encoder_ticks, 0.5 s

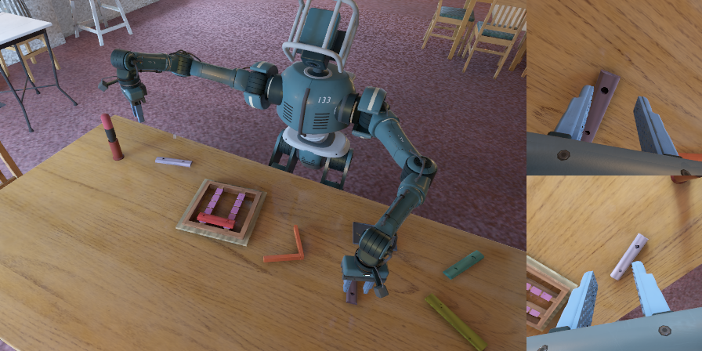R joints 124 77 -101 79 -86 114 32, 401 -535 1038, 0 1 -100, -50 -87 -1, 39. L joints 89 40 -93 55 92 -87 -143, 595 352 850, 0 -1 -100, 38 -93 1, 46. Torso joints 302. Base. Camera 1164 308 1718, -67 -30 -67, -43 90 3
3462,2923,904,2946,1065,3341,2413,39,3062,2501,994,2676,3089,1056,424,46,302,0,0,2048

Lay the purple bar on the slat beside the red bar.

3416,2943,923,2962,1053,3315,2407,39,3002,2479,1008,2622,3069,1106,300,46,307,0,0,2048
